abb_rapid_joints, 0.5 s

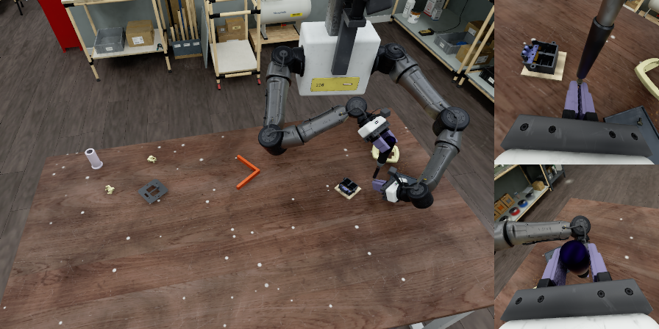R joints 66 13 -64 119 26 -76 -130, 498 103 1016, 69 59 -42, 65 -76 0, 37. L joints 77 29 -99 66 -36 90 -111, 515 119 805, -67 -56 -49, -64 77 0, 3. Torso joints 222. Base. Camera 1284 -388 1824, -66 -1 -75, 1 100 -2
T_ROB_R: MoveAbsJ [66.3,12.8,-64.0,118.7,26.0,-76.5,-130.3], vmax, fine, tool0;
T_ROB_R: g_MoveTo 37.5;
T_ROB_L: MoveAbsJ [76.7,28.7,-98.8,66.2,-35.7,90.0,-111.2], vmax, fine, tool0;
T_ROB_L: g_MoveTo 2.7;
Set_torso [221.8];
Set_base [0.0,0.0,0.0];

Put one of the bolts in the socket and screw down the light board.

T_ROB_R: g_MoveTo 1.0;
T_ROB_L: MoveAbsJ [77.5,29.2,-98.4,68.0,-35.5,89.6,-109.8], vmax, fine, tool0;
T_ROB_L: g_MoveTo 0.0;
Set_base [-0.1,0.0,0.0];
